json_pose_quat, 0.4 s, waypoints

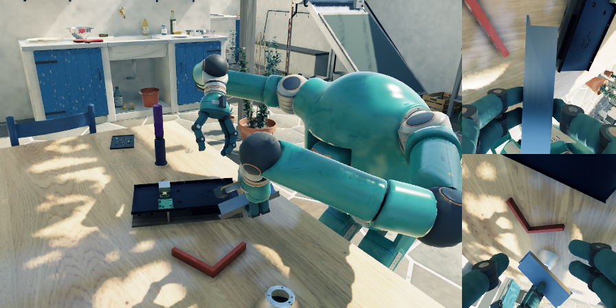R 456 -116 218, 30 53 -79, -94 2 -35, 58, tips 0 -38 146, 12 37 146, -12 37 146. L 476 87 173, -33 -58 -75, -5 -78 62, 19, tips 0 17 145, 12 -19 147, -12 -19 146. Base. Camera 891 683 590, -48 -78 -39, -86 52 1
{"right": {"position": [0.456, -0.116, 0.218], "rotation": [0.313, -0.698, 0.641, 0.071], "gripper": 0.058, "thumb": [0.000, -0.038, 0.146], "index": [0.012, 0.037, 0.146], "middle": [-0.012, 0.037, 0.146]}, "left": {"position": [0.476, 0.087, 0.173], "rotation": [0.322, 0.932, -0.079, -0.150], "gripper": 0.019, "thumb": [0.000, 0.017, 0.145], "index": [0.012, -0.019, 0.147], "middle": [-0.012, -0.019, 0.146]}, "base": [0.000, 0.000, 0.000]}

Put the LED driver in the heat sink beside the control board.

{"right": {"position": [0.456, -0.069, 0.228], "rotation": [0.363, -0.816, 0.449, -0.007], "gripper": 0.059, "thumb": [0.000, -0.039, 0.146], "middle": [-0.012, 0.038, 0.146]}, "left": {"position": [0.482, 0.049, 0.179], "rotation": [0.366, 0.891, -0.252, -0.094], "gripper": 0.005, "thumb": [0.000, -0.008, 0.133], "index": [0.012, 0.003, 0.137], "middle": [-0.012, 0.003, 0.137]}}
